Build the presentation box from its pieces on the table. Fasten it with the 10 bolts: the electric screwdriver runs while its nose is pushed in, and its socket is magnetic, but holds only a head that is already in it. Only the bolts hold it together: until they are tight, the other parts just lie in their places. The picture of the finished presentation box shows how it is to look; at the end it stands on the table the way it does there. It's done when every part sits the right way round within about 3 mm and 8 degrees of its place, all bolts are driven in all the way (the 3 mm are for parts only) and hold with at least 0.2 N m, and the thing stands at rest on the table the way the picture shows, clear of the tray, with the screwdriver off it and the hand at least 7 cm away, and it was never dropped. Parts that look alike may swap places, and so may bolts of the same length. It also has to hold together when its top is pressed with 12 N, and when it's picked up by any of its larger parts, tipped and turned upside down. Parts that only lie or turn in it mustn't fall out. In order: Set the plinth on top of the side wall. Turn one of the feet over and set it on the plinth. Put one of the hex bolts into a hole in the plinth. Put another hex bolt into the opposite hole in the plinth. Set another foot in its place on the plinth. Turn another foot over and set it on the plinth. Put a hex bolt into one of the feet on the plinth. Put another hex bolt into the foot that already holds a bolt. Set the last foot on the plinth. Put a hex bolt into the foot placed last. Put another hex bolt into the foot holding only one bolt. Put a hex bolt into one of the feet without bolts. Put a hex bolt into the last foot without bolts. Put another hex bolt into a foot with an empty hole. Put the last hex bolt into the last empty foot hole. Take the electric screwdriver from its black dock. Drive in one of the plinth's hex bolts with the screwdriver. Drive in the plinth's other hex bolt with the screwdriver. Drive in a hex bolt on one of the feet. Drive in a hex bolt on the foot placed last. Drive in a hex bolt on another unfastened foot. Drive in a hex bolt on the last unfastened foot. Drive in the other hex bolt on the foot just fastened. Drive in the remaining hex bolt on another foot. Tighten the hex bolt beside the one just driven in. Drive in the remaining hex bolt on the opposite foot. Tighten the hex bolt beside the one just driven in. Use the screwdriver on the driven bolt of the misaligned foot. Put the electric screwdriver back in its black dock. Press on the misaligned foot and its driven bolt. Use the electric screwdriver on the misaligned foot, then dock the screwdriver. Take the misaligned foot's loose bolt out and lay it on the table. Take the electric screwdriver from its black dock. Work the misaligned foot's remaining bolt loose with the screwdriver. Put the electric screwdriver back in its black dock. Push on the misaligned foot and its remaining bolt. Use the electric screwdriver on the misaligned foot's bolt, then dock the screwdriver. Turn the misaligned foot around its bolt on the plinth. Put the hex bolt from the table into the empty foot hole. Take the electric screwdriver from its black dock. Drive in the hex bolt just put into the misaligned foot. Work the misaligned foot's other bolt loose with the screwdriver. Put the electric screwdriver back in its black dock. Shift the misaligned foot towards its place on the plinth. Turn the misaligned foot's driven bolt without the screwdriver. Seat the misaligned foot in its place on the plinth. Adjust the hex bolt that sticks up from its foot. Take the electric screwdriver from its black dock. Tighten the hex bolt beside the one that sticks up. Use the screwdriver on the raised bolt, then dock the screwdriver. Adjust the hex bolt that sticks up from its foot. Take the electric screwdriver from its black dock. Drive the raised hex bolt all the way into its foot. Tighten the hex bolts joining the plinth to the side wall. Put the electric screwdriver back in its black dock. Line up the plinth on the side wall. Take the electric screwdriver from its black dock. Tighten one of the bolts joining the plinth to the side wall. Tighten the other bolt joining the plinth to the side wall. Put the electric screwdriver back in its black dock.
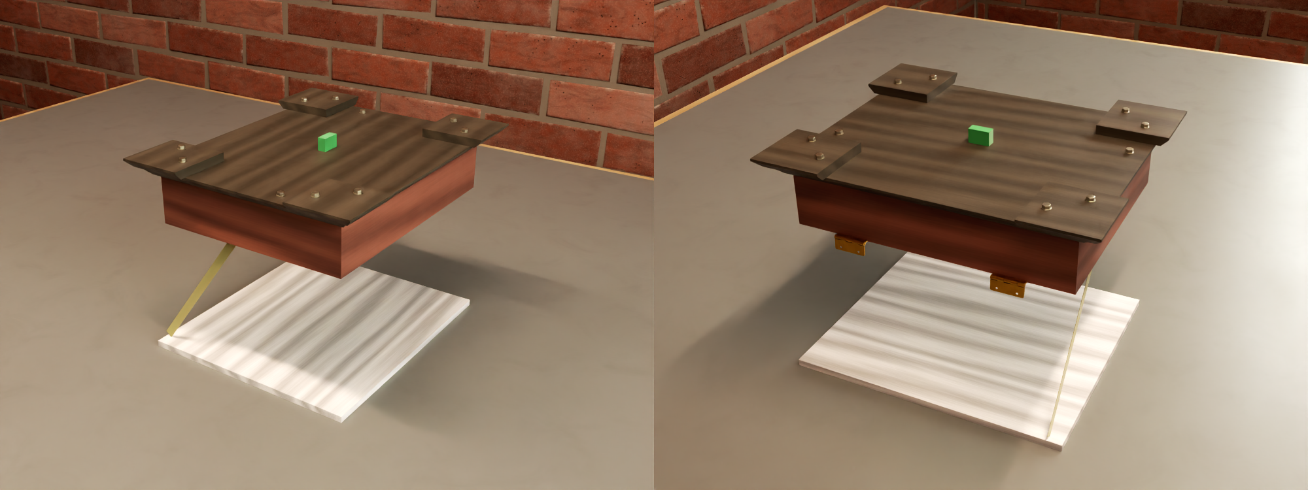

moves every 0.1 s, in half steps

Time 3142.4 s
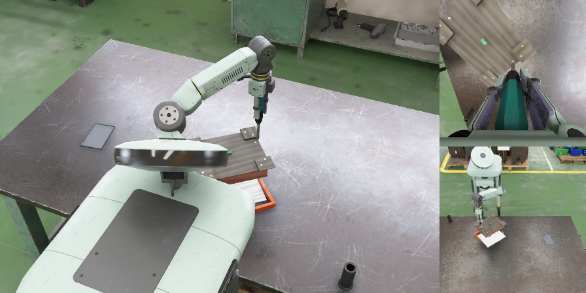C544 R528773584500600500542500591027e458740534

R500490500500558500500
R500492500500582500500
R500496502500598500500
R500498502500606500500
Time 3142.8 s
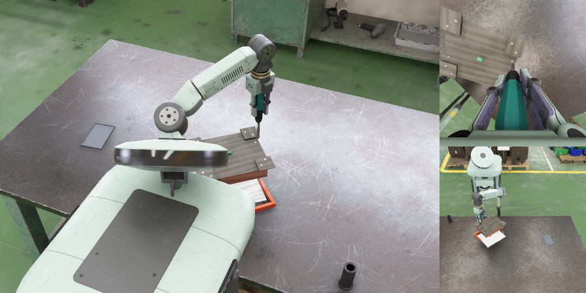C544 R529772584500600500586500552027e459743536

R500498502500608500500e503530518
R498498500500610500500
R498498502500612500500
R498498502500610500500
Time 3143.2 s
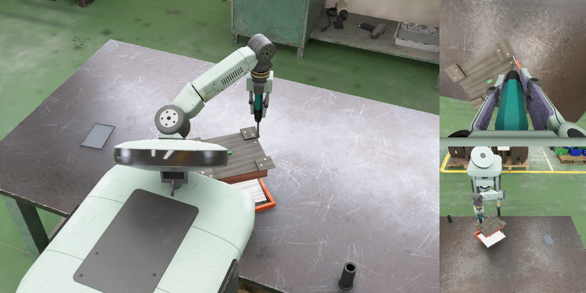C544 R528772584500600500597500476027e460749539

R500498502500612500500
R501500504500608500500
R501500504500610500500e505506503
R498498502500612500500e502498500
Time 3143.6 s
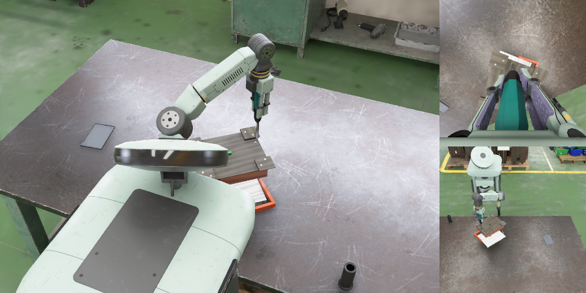C544 R528772585500600500552499414027e461752541

R498496502500610500500e500496498
R500498502500608500500e500498500
R500500502500610500500
R500498502500610500500e502500498
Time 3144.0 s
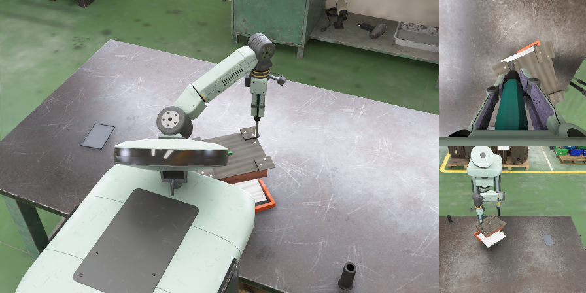C544 R528772585500600499478500403027e461752541

R498498502500610500500e501496496
R498496502500612500500
R500498500500612500500e500500500
R500500500500612500500e498498498
